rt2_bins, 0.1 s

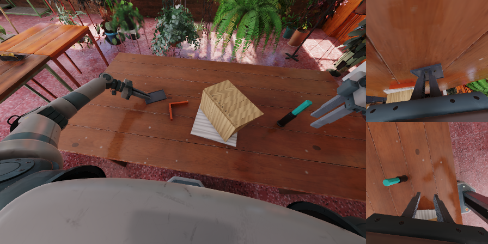R 453 -458 258, 0 0 -100, -93 36 0, 44. L 677 342 20, 24 -73 -64, 95 31 0, 12. Base. Camera 123 10 650, 52 8 -85, 15 -99 0

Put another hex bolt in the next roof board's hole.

0 128 128 128 128 128 128 168 128 128 128 128 128 128 255 128 128 128
